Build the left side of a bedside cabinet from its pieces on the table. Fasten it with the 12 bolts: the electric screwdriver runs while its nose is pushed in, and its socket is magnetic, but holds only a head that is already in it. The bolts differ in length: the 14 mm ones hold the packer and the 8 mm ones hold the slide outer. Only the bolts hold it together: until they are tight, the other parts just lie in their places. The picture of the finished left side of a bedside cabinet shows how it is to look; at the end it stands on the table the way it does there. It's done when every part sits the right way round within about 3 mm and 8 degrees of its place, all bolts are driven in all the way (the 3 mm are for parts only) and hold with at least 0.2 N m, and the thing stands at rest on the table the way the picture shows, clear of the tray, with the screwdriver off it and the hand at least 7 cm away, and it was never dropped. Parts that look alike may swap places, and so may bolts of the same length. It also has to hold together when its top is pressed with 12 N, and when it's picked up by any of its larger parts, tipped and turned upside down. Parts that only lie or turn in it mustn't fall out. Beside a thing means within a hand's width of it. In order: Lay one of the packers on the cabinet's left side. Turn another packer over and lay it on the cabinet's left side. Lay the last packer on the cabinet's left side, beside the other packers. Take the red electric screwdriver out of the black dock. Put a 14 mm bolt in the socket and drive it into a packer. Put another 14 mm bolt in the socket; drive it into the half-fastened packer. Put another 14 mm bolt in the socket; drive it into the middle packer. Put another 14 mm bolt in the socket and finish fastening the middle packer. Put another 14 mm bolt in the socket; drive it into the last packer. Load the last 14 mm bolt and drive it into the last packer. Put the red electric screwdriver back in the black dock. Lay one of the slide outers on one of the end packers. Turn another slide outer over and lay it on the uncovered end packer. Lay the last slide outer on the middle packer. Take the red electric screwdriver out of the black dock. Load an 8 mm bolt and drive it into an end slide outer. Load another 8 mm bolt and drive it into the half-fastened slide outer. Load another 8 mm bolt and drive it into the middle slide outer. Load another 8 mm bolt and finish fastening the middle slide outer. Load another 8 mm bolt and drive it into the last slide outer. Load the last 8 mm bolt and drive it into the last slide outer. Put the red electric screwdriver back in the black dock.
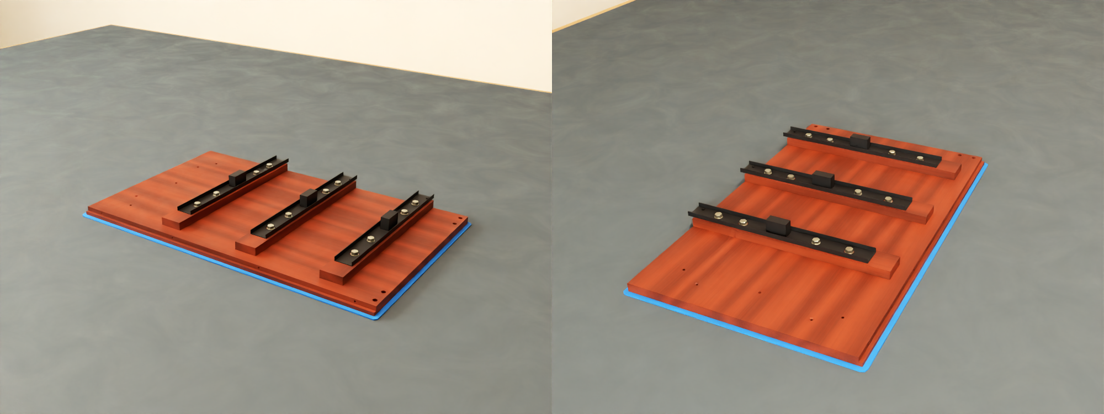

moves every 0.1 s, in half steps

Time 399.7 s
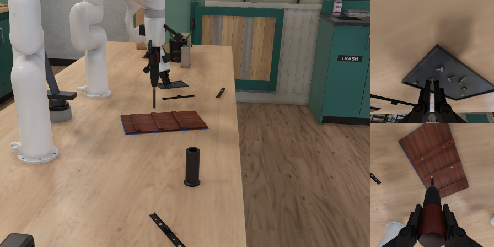C522 R472591633499600501478501402034e398512558 L479646750535591476548504587006e413512717

hold
hold
L500500500500500500504
hold
hold
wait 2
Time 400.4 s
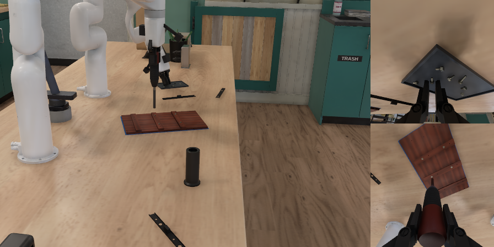C522 R472591633499600501478501402034e398512558 L479646750535591476548504587010e413512717

hold
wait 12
L500496500
L500492500500500500503
L500486500500494502503
L502482498497486505503
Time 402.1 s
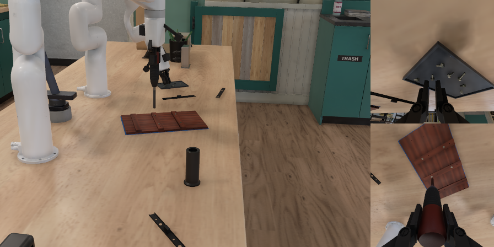C522 R472591633499600501478501402034e398512558 L479644750535591477546505589012e410511719

L504482499491470513503
L504482499488454520495
L504486499485440525500
L506488499484430527500
L507492497484426527500
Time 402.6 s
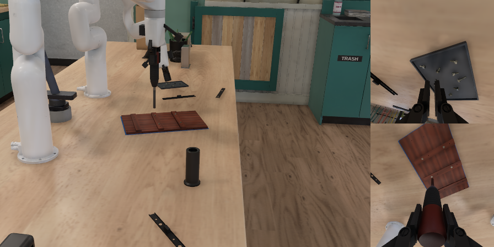C522 R472591633499600501478501402034e398512558 L480640749527594481497521598007e404511721

L506492499486422528500
L506492499489420526500
L506490501491420527500
L506490499491420525500
L506492499493420523500
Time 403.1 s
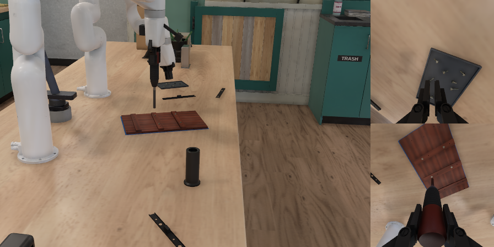C522 R472591633499600501478501402034e398512558 L482638749516598487431521569007e404511719

L507492497496420522500
L506490499496420522500
L506490499498420522500
L508490500500418520500
L506492499504418519500
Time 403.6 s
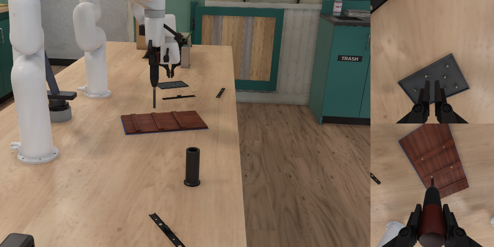C522 R472591633499600501478501402034e398512558 L483636749505600492400505505007e406511718

L506492499505420517500
L509490498507418518500
L506490499509418516500
L506492499511420516500
L504492499511418515500
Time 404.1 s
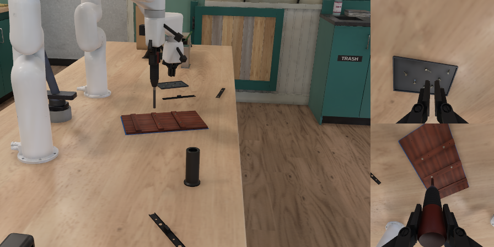C522 R472591633499600501478501402034e398512558 L485634749493600499422494438007e409511717

L509490498514418513500
L506492499516420513500
L506492499518426512500
L506492499516432509500
L506494499513448507500
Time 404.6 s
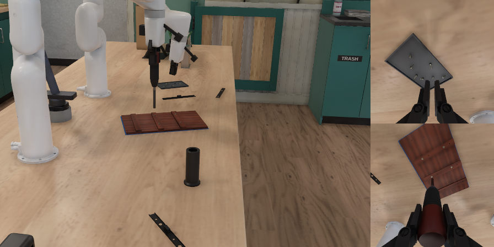C522 R472591633499600501478501402034e398512558 L487632748482598505477501403007e414512716

L504496501509466504500
L502498500505482503500
L500500500502492502500
L500500500500498500500
hold
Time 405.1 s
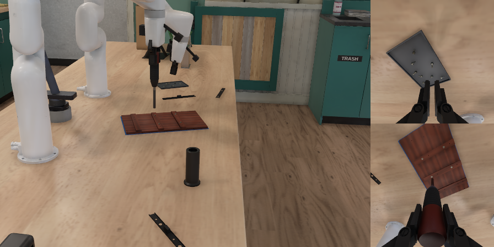C522 R472591633499600501478501402034e398512558 L487631748480598506489504401007e416512715

hold
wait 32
L500504500
L498510502
L493522503
L491532504
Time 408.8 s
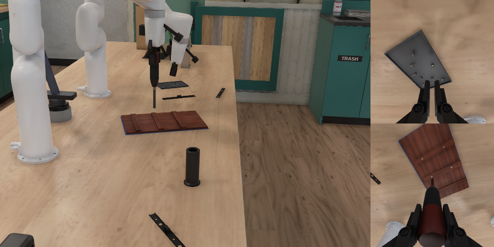C522 R472591633499600501478501402034e398512558 L486634749480598506489504401007e417512715

L487542504
L485546505
L487544504
L491538502
L496528501
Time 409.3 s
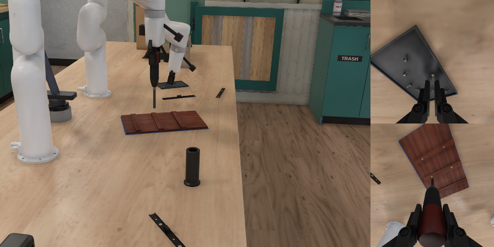C522 R472591633499600501478501402034e398512558 L484645749480598506489504401007e423514715

L498518500
L500512498502500500500
L500506498
L500502500500500500500
hold
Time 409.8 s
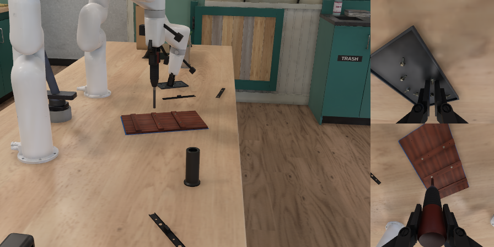C522 R472591633499600501478501402034e398512558 L484647749480598506489504401007e425515715

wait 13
L500500500500500500503
L500500498500500500503
L500500498500500500503
L500500498500500500503
L500500500500500500496
hold
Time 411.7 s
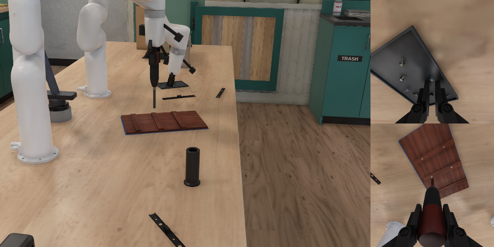C522 R472591633499600501478501402034e398512558 L484647749480598506489504401005e425515715

hold
hold
hold
hold
hold
hold
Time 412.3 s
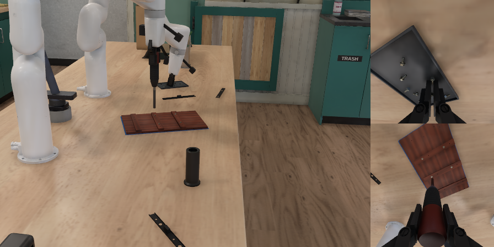C522 R472591633499600501478501402034e398512558 L484647749480598506489504401004e425515715

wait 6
L502500500
L504500499
L504500499
L504500499
hold
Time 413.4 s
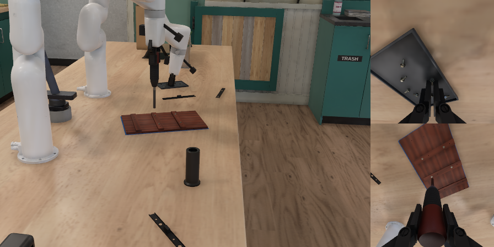C522 R472591633499600501478501402034e398512558 L484647749480598506490504401004e426515715

hold
L500502500
L500504500
hold
L500502500500500500495
hold
